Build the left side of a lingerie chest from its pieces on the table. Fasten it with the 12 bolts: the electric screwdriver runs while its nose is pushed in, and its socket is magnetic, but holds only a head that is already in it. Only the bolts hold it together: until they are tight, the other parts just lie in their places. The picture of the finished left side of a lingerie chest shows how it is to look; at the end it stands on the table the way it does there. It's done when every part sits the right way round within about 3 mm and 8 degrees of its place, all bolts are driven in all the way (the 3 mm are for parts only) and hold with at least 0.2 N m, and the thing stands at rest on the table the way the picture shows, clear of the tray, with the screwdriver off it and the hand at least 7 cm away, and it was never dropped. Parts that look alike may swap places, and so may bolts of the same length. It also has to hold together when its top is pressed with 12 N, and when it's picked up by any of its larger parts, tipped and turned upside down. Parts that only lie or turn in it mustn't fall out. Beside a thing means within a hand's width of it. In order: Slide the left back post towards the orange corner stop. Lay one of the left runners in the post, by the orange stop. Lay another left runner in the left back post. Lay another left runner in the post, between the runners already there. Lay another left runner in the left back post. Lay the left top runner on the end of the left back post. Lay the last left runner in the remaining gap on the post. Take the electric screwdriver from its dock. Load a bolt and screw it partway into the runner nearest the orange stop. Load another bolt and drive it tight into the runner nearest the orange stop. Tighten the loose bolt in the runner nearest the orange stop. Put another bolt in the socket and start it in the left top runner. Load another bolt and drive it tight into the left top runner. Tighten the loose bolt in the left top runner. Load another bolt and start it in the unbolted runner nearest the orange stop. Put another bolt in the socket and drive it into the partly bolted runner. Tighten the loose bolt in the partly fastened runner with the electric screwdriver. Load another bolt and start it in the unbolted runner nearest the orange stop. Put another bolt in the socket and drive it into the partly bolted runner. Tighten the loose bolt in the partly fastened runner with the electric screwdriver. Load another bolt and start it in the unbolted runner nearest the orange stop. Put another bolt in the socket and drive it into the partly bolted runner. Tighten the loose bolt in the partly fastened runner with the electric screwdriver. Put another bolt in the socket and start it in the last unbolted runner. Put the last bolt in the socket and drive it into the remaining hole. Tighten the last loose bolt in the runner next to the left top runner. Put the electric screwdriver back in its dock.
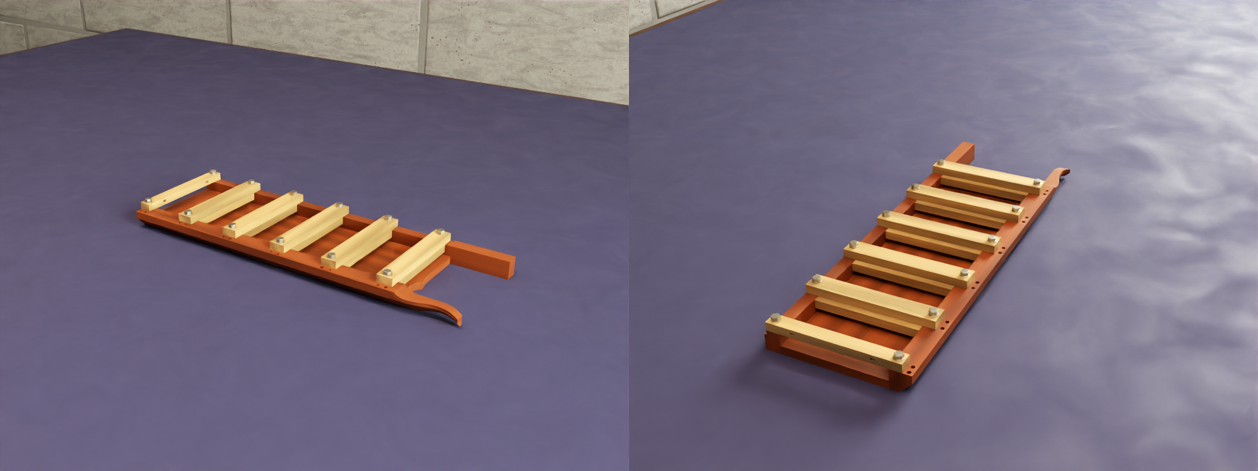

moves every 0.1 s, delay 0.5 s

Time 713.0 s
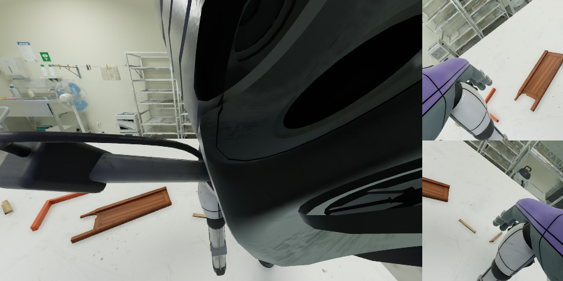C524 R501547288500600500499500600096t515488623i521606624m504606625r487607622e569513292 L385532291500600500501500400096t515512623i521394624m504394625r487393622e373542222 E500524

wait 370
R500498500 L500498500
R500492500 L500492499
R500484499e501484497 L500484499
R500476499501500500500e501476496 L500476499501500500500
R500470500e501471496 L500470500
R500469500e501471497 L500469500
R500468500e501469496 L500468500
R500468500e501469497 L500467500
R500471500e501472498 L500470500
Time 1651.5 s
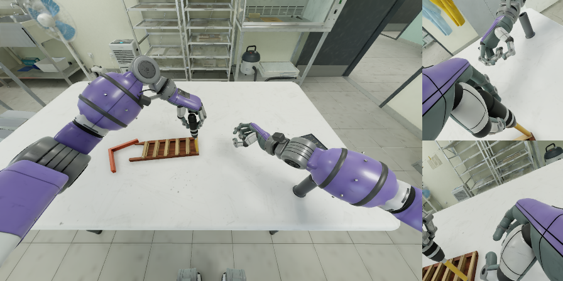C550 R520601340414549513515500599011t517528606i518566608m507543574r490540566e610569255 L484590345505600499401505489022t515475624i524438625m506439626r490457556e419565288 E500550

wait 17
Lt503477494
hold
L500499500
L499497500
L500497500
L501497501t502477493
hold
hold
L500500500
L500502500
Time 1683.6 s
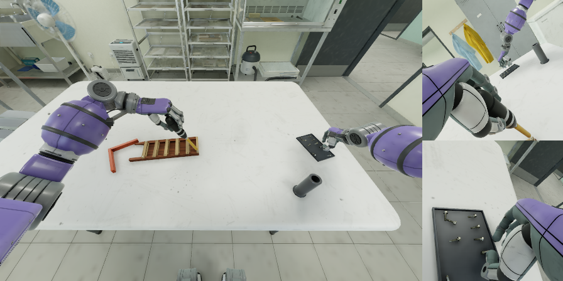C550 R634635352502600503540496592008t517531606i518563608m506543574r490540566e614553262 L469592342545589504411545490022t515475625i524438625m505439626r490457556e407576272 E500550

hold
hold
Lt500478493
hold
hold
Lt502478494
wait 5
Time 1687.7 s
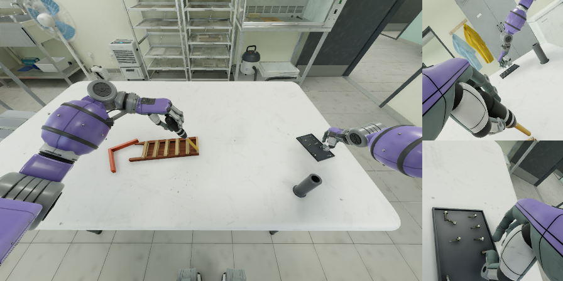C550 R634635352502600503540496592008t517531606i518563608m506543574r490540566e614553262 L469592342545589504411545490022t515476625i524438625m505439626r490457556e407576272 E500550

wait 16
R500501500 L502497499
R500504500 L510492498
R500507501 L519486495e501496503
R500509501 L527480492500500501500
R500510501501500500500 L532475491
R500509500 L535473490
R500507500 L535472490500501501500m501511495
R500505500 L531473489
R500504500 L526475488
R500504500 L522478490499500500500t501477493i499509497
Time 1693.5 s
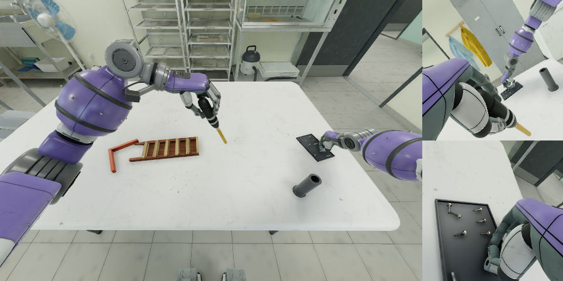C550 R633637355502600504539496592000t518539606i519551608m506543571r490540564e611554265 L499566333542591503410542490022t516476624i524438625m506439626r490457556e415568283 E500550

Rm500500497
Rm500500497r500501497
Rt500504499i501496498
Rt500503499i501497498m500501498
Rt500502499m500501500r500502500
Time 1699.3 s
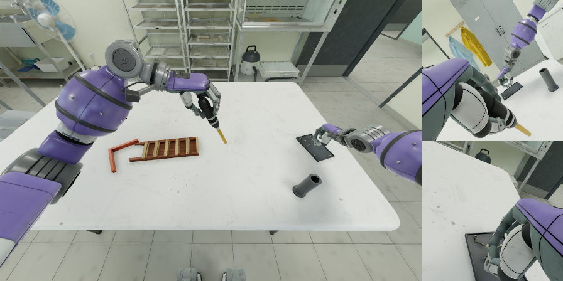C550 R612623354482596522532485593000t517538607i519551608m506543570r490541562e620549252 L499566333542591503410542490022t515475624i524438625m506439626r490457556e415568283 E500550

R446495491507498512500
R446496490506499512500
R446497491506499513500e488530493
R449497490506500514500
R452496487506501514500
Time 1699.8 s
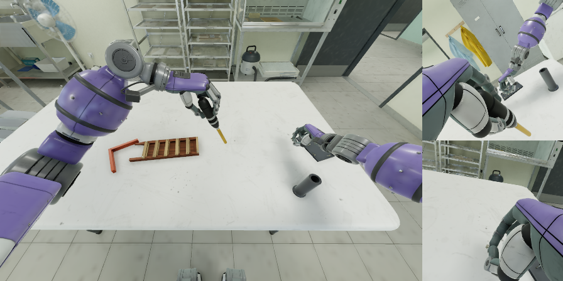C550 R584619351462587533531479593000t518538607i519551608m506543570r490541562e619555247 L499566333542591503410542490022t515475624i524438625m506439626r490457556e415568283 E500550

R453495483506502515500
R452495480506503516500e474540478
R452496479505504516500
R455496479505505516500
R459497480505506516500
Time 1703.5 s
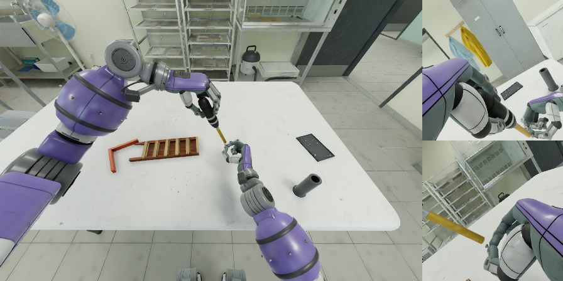C550 R514608334432532566565484574000t518539607i519551608m506543570r490541562e565605218 L499566333542591503410542490022t515476624i523438625m507439626r490457556e415568283 E500550

Rt499502499
hold
hold
hold
Rt500502499
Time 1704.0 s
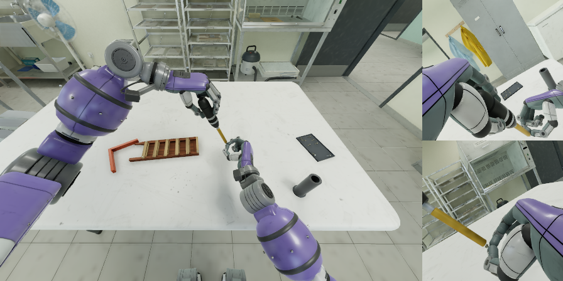C550 R515607335437538567564477573000t518539607i519551608m506543570r490541562e567605221 L499566333542591503410542490022t515476625i523438625m507439625r490457556e415568283 E500550

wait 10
R501499500501500500500t501502499
hold
R501499501501499500500
R501498501
Lt502477493
R500498499
hold
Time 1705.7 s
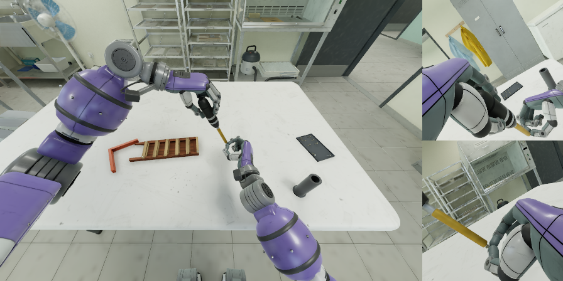C550 R515606336437538568564477573000t518539607i519551608m506543570r490541562e567605220 L499566333542591503410542490022t515476625i523438625m507439625r490457556e415568283 E500550

R500499498
hold
Ri500499500
hold
hold
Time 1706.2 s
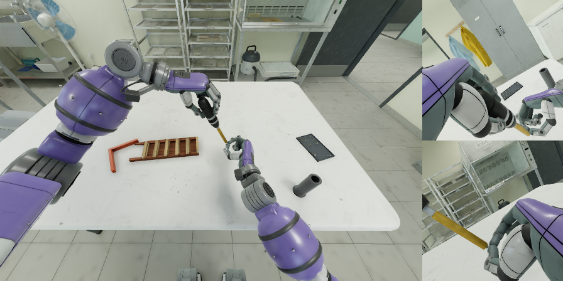C550 R515605336436537567564476574000t518539607i519551608m506543570r490541562e568605221 L499566333542591503410542490022t515476625i523438625m507439625r490457556e415568283 E500550

hold
Rt500502499i500498499
hold
hold
hold
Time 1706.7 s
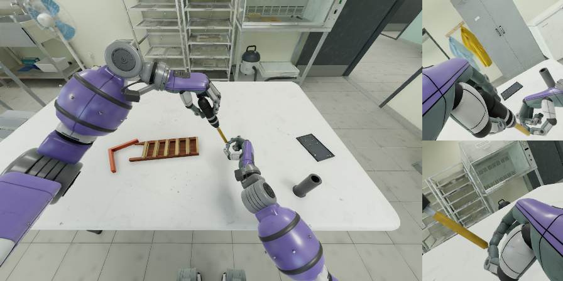C550 R515605335436537567564476574000t518539606i519552608m506543570r490541562e568605221 L499566333542591503410542490022t515476625i523438625m507439625r490457556e415568283 E500550

hold
Li499508498
hold
hold
Ri501498498
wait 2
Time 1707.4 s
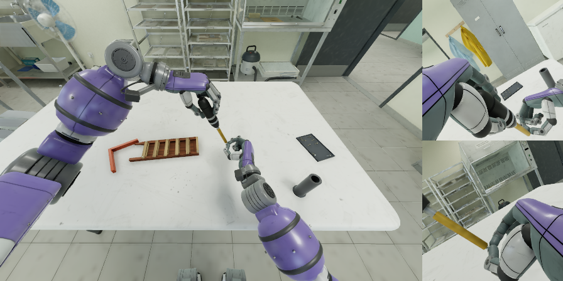C550 R515605335436537567564476574000t518539606i519552609m506543570r490541562e568605221 L499566333542591503410542490022t515476625i523438625m507439625r490457556e415568283 E500550

hold
hold
hold
Re492501496
Re479504490
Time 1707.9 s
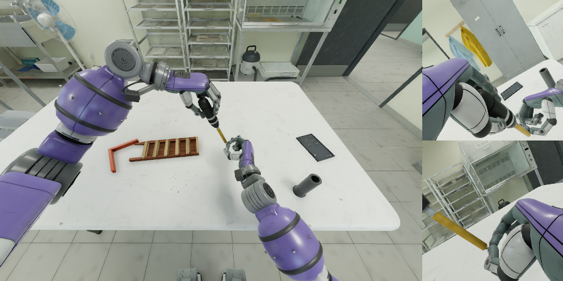C550 R515605335436537567564476574000t518539606i520552608m506543570r490541562e568605221 L499566333542591503410542490022t516475624i524438625m507439625r490457556e415568283 E500550

R499500500e470504486
Re468503487
Re469502488
Rt500501500e470501490
Re472500492
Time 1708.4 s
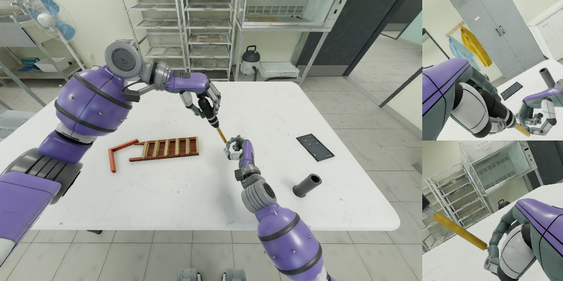C550 R515605335436537567563476574000t518539606i520552608m506543570r490541562e567605220 L499566333542591503410542490022t516475624i524438625m507439625r490457556e415568283 E500550

R500500500501500501500
R500501500503499502500
R500501501506498503500
R499501502510496504500
R499501502512495505500
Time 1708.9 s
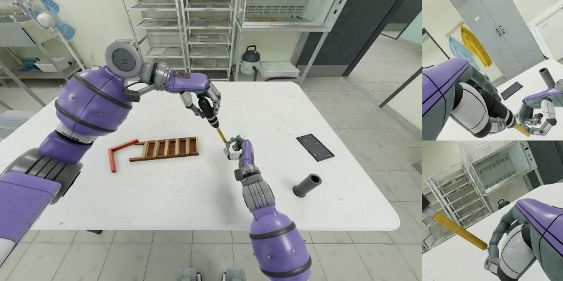C550 R515605335436537567564476574000t518539606i520552608m506543570r490541562e549607213 L499566333542591503410542490022t516475624i524438625m507439625r490457556e415568283 E500550

R499500502513494506500
R500501502513494506500
R500501502512494505500
R500500501508496504500t500502499
Ri500498499
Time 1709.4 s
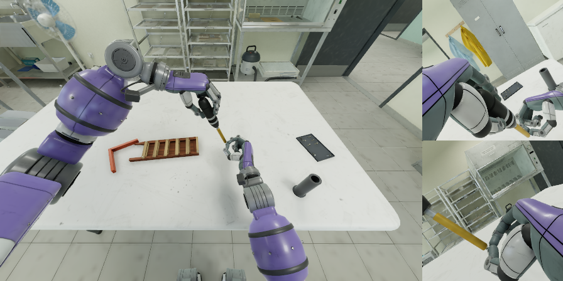C550 R515605336432527568562472573000t518539607i520552608m506543570r490541562e549607213 L499566333542591503410542490022t516475624i524437625m507439625r490457556e415568283 E500550

Lm499512495
hold
hold
hold
Li499509497
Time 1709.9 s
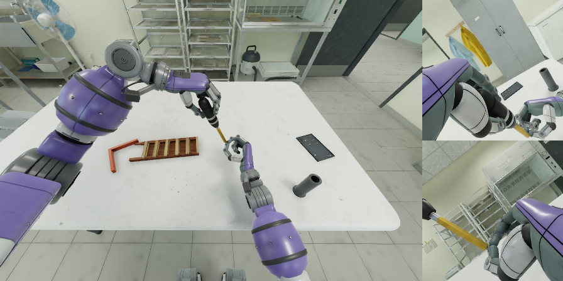C550 R514605337424508565558463573000t518539607i520552608m506543570r490541562e553607216 L499566333542591503410542490022t516475624i524437625m507439625r490457556e415568283 E500550

hold
hold
hold
hold
hold
hold
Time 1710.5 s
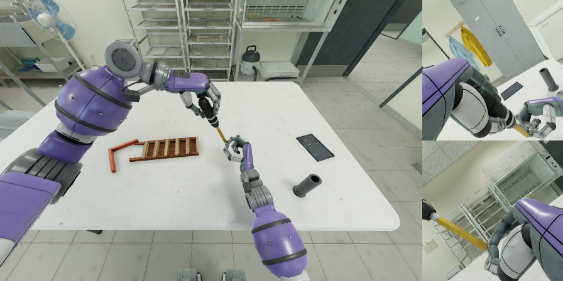C550 R514605337424508565558463573000t517539607i519552608m506543570r490541562e553607216 L499566333542591503410542490022t516475624i524438625m506439626r490457556e415568283 E500550

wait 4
Li498509497
Rt500501499i500499499
Rt500501500i500499500
Rt500499500i500501500
Rt500498500i500502500
Rt500497500i500503500
Rt500494500i499507500m500500501r500500501
Rt500494500i499508500m500500502r500499502
Rt500496500m500500502r500499503
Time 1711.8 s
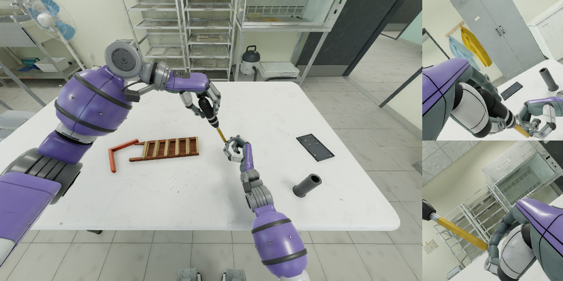C550 R514605337424508565558463573000t517539607i519552608m506543570r490541562e553607216 L499566333542591503410542490022t516475624i525438625m506439626r490457556e415568283 E500550

Rt500499500m500500502
Rm500500502
Rt500496500i499505500m500500502r500500501
Rt500494500i499506500 L499498499
hold
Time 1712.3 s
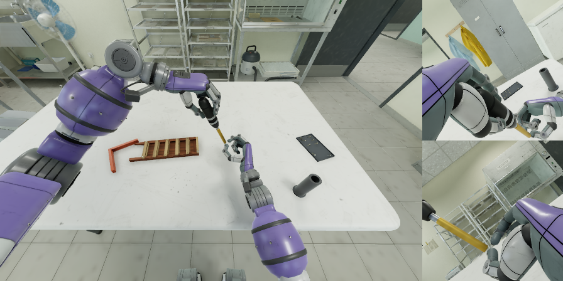C550 R514605337424508565558463573004t517533607i519559608m506543571r490541564e553607216 L499566333542591503410542490022t516475624i525438625m506439626r490457556e415568283 E500550

hold
hold
hold
Rt499496500i499504500 L499498500
R502500498t499494501i499506500 L498495500
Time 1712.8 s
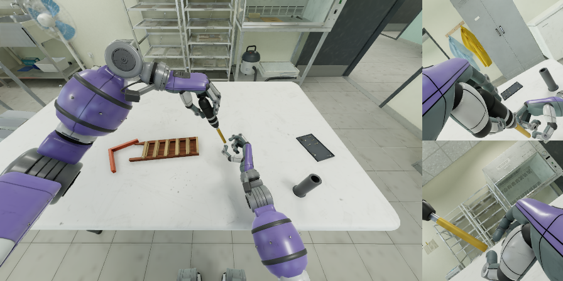C550 R514605337424508565558463573010t517529607i518565608m506543574r490540566e553607216 L498566333542591503410542490022t516475624i525438625m506439626r490457556e415568283 E500550

R505499496t499496500i499504500 L497491499
R509498493t499493500i499507500 L496489498
R508499493 L496490498
R505499495
L499498500
hold
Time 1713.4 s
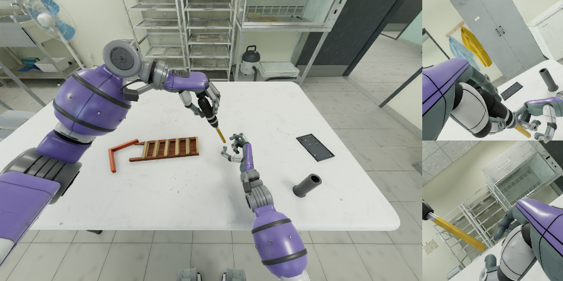C550 R515605336424508565558463573018t517523607i517570608m506543574r490540566e553607216 L498565333542591503410542490022t516475624i525438625m506439626r490457556e414568283 E500550

hold
hold
hold
hold
Lt502478494
